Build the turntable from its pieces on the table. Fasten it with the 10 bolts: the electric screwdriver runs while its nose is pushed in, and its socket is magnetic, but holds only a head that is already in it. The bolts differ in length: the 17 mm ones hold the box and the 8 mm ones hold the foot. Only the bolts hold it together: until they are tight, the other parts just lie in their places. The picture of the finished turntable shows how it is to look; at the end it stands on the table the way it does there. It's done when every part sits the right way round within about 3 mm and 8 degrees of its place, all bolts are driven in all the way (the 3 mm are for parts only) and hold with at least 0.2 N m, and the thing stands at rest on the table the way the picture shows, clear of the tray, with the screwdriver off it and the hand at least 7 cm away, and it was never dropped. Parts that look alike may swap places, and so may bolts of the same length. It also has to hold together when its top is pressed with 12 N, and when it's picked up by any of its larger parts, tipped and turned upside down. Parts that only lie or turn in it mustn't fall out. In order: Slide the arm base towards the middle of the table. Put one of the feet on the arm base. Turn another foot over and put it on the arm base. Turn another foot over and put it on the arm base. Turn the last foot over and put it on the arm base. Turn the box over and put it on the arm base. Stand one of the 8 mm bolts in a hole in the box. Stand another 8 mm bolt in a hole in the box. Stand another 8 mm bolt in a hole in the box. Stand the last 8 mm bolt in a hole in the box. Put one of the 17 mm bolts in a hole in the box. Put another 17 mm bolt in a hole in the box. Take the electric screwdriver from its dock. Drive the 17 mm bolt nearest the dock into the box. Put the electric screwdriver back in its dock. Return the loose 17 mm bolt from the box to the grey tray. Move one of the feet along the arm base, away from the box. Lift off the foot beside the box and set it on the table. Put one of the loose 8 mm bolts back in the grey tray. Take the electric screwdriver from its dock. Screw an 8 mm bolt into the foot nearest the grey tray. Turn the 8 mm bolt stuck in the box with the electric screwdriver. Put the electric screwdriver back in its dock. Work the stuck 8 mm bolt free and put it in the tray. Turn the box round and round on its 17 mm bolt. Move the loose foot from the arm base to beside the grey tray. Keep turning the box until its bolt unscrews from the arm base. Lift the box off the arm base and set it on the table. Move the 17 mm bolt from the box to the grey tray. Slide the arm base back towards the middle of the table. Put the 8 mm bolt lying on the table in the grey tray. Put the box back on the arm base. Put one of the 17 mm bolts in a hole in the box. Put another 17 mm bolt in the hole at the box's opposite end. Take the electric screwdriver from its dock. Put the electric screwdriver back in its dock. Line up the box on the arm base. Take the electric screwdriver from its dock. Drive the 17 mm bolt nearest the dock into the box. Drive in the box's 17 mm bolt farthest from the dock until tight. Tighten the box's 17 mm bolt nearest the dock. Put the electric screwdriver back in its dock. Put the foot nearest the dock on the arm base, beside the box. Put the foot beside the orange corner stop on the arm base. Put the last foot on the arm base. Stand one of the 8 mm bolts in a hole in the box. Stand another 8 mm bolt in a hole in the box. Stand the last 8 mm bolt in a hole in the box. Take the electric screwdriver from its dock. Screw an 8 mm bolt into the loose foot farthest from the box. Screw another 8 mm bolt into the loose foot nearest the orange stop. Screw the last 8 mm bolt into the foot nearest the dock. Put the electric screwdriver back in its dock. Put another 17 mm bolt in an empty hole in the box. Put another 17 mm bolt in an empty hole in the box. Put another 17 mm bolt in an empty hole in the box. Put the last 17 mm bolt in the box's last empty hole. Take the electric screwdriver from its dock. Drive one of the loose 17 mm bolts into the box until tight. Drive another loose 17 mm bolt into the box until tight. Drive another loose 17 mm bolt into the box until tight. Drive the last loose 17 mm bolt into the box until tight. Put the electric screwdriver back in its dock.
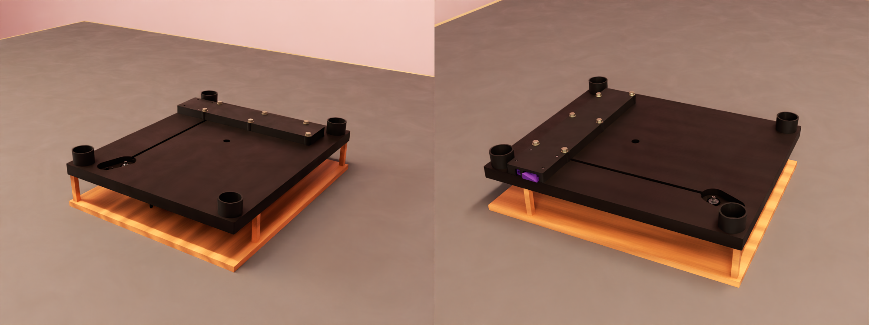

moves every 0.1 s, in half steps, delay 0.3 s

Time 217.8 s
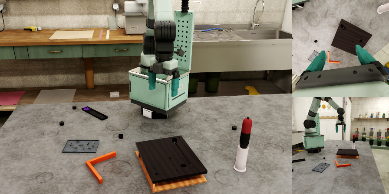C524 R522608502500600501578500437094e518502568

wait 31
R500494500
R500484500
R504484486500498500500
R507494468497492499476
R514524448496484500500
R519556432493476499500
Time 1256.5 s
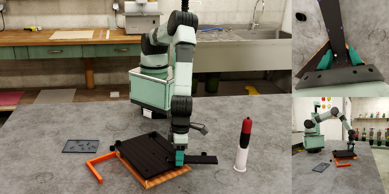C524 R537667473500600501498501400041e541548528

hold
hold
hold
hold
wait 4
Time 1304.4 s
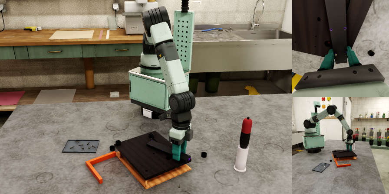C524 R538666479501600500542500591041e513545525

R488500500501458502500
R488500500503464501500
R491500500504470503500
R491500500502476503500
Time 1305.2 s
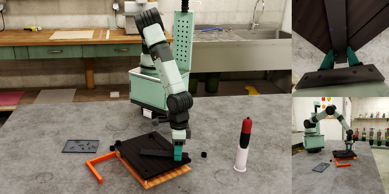C524 R536667479501600500502500600041e508546525

hold
hold
hold
hold
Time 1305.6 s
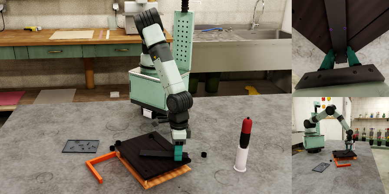C524 R536667479501600500499500600041e508547525

hold
hold
hold
hold
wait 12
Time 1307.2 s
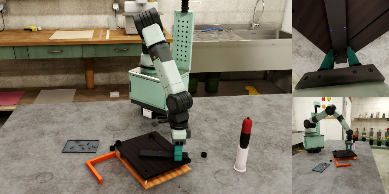C524 R536667479501600500499500600041e507547525

hold
hold
R494500501502500503514
R494500501502500503513
hold
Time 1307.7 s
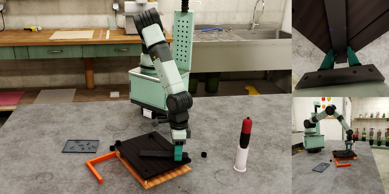C524 R536667479501600500499500600041e507547525

hold
R500496500
R500486500
R500482500
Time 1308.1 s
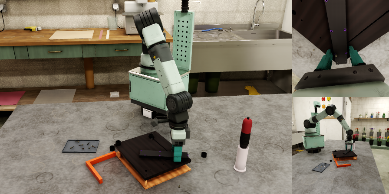C524 R535667479500600500499500600054e508547525

R503482501
R503488501500508500500
R502494499500522500500
R500500500502544499500
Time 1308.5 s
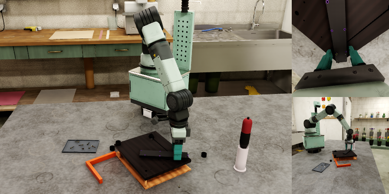C524 R535664479499600500498500600054e507545526

R500500500500568500500
R500498500500588500500
R500498500500600500500
R500500500500604500500
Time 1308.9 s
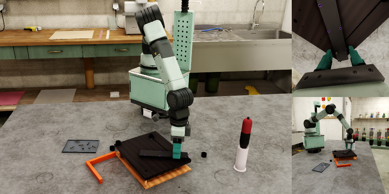C524 R535663479500600501527499596054e510543526

R500502500500608500500
R500500500500608500500
R500500500500608500500
R502500499500608500500
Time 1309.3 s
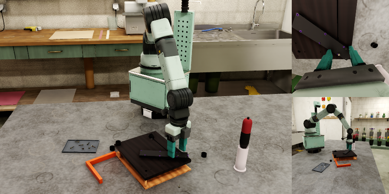C524 R536663479500600501585500553054e518541527

R500500500500608500500
R500498500500606500500
R501500502500608500500
R501500502500606500500
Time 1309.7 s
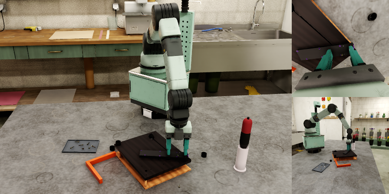C524 R536663479500600501598500479054e526540528

R500500500500606500500
R500500500500602500500
R500500500500598500500
R500500500500582500500
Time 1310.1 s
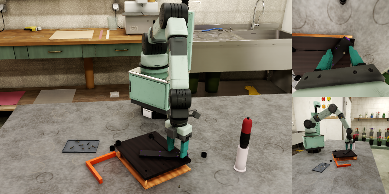C524 R536663479500600501556501417054e533540530

R499500498500560500500
R500500500500538500500
R500500500500518500500
hold
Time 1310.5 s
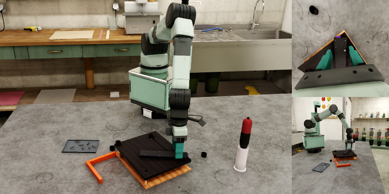C524 R536663479501600501500501400054e539542531

hold
hold
hold
hold
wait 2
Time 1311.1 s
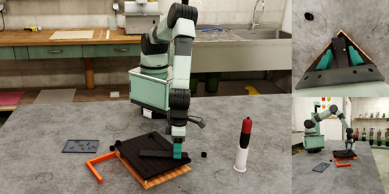C524 R536663479501600501492501400054e540542531

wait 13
R500500500500500500503
R500506500500502500500
R500514500500506500500
R500516500500506500495
R500514500
R500510500
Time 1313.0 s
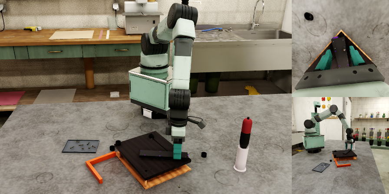C524 R536664479501600501490501400057e540543530

R498506501
R498504501
R500502500
hold
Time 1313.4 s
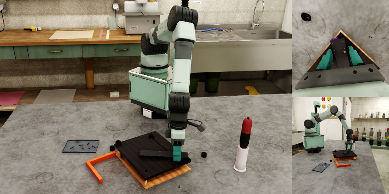C524 R536666479501600501489501401052e540544530

R500500500500500500460
R500500500500500500460
R500500500500500500460
R500500500500500500460
R500500500500500500490
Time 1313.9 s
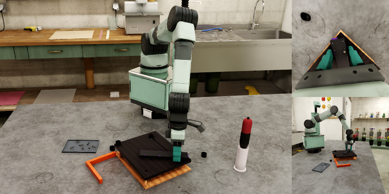C524 R536667479501600501489501401047e540544529

R500500500500500500490
R500500500500500500490
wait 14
R500500500500496500500
R500500500500492500500
R497500499500482500500
R497500499500474500500
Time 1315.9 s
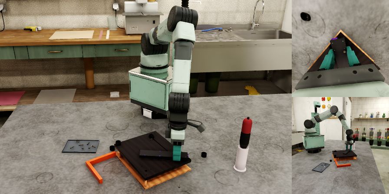C524 R536667479501600501489501401041e540544529

R497500499500466500500
R496500497500462500500
R496500497500458500500
R496500497500460500500
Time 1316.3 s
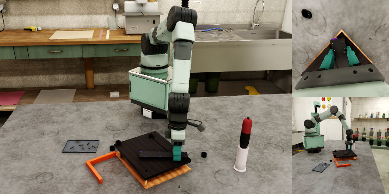C524 R535667479500600501499501400041e539544529

R496500497501460502500
R496500497503460501500
R496500497503458501500
R496500497503460501500
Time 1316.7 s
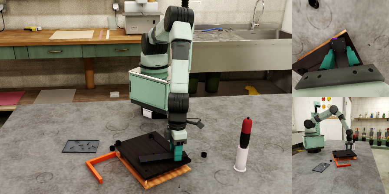C524 R534667478500600500526500403041e536544528

R496500497503462501500
R498500497503460501500
R498500497500458500500
R498500497500458500500
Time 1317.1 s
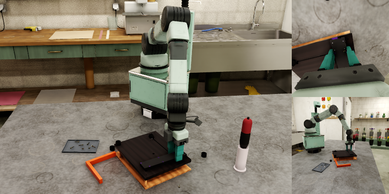C524 R534667478500600500553500416041e533544528

R498500497502460499500
R498500497502460499500
R498500497501460502500
R498498497501460502500
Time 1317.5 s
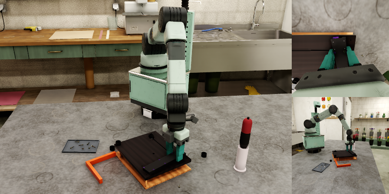C524 R533667477500600500573500431041e529544527

R498498497501460502500
R498498497501460502500
R498498497501460502500
R498500497501460502500
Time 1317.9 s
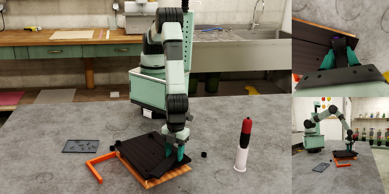C524 R533667476501600501590500456041e526544526

R498500497501460502500
R498498497501460502500
R498498497499460503500
R500500496499460503500
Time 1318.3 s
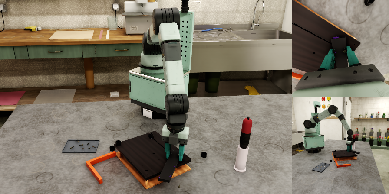C524 R533667476501600501598499479041e523545526

R499500494499460503500
R499498494499460503500
R498498497499460503500
R498498497499460503500
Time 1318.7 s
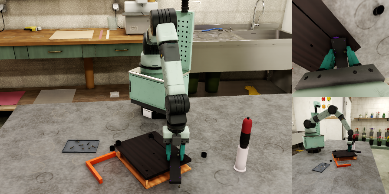C524 R534667475501600501600499506041e521545525

R498498497499460503500
R498498497499460503500
R500498496499460503500
R500498496499460503500
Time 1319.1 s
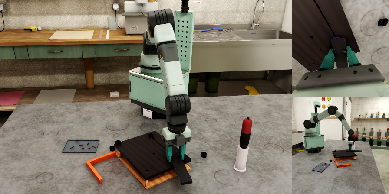C524 R534667474501600501595499532041e518546525

R500498496498460501500
R501498497498460501500
R502500499499460503500
R502500499499460503500
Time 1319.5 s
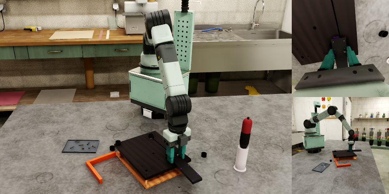C524 R534667473501600501581499559041e516547524

R502500499498460501500
R501498497498458501500
R501498497498458501500
R501500497498460501500
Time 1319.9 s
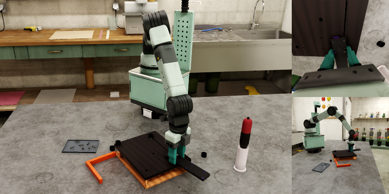C524 R535667473500600501563499578041e514548524

R502500499498460501500
R502500499498458501500
R502500499498458501500
R500498500498460501500
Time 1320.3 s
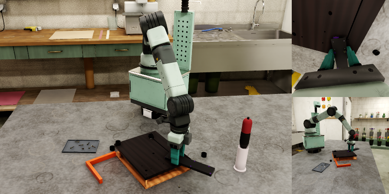C524 R536667473500600502539498592041e512549523

R501498502498464501500
R500500500498470501500
R500500500498476501500
R498500501498482501500
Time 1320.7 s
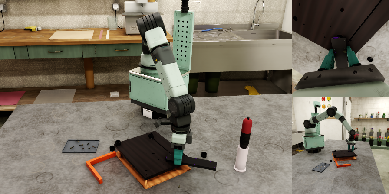C524 R537667473500600501517499599041e510550523

hold
hold
hold
hold
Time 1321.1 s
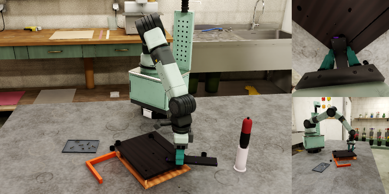C524 R537667473500600502503498600041e509551523

hold
hold
hold
hold
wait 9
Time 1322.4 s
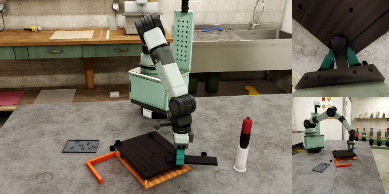C524 R537667473500600502502498600041e509551523

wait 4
R497500499498500501515
R497500499498500501513
hold
hold
R500498500
R500490500
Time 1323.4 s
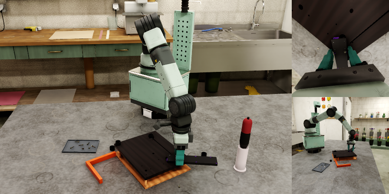C524 R537667473500600501502499600054e509551523

R500484500
R498482501
R497486502500502500500
R498490501500514500500
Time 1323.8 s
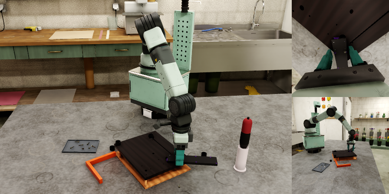C524 R537665473500600501502499600054e509549524

R500496500500532500500
R500500500500558500500
R500500500500578500500
R503500501500594500500
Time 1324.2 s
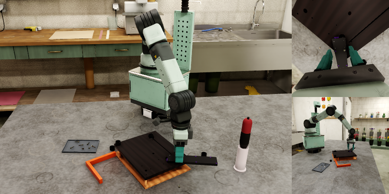C524 R537663473500600501509499600054e510547524

R500500500500602500500
R500500500500608500500
R500500500500608500500
R500500500500606500500
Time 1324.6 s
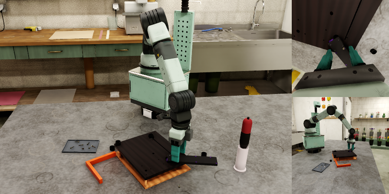C524 R537663473500600501561500579054e516545525

R500500500500608500500
R500500500500608500500
R500500500500606500500
R500500500500608500500
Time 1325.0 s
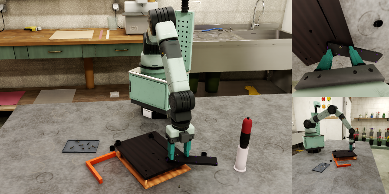C524 R537663473500600501599500513054e523544526

R500500500500610500500
R500500500500608500500
R500500500500606500500
R500500500500598500500
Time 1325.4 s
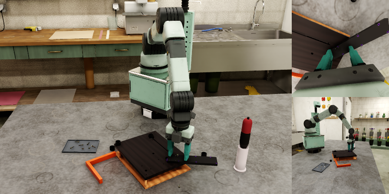C524 R537663473500600501581500441054e531544527

R500500500500588500500
R500500500500570500500
R500500500500550500500
R500500500500528500500
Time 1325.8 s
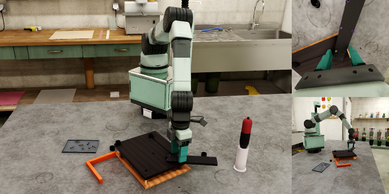C524 R537663473500600501512501401054e538545529

hold
hold
hold
hold
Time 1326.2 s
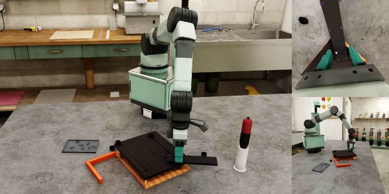C524 R537663473500600501488501401054e540545529

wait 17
R500502500500500500503
R498508501500498500500
R498514501500496500500
R497516499500496500496
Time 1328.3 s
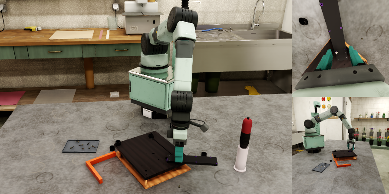C524 R537663473500600501489501401054e540545529

R499512498
R500508500
R500506500
R500504500
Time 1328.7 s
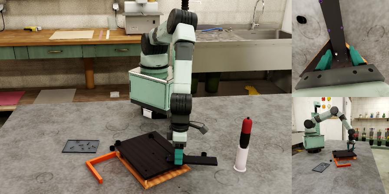C524 R536666473500600501491501400053e540547528

R500502500
R500500500500500500460
R500500500500500500460
R500500500500500500460
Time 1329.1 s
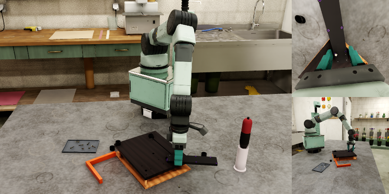C524 R536666473500600501491501400053e540548528

hold
hold
hold
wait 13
R500500500500496500500
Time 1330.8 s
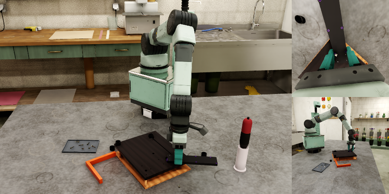C524 R536667473500600501491501400041e540548528

R502500499500492500500
R503500501500484500500
R503500501500476500500
R503500501500468500500
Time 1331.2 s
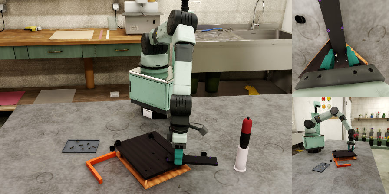C524 R536667473500600501491501400041e540548528

R505500502500462500500
R505500502500460500500
R504500503500460500500
R504500503500460500500
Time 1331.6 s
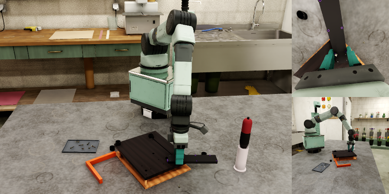C524 R537667473500600501508501400041e538547527

R504500503500460500500
R504500503499460498500
R504500503499460498500
R502500503499460498500
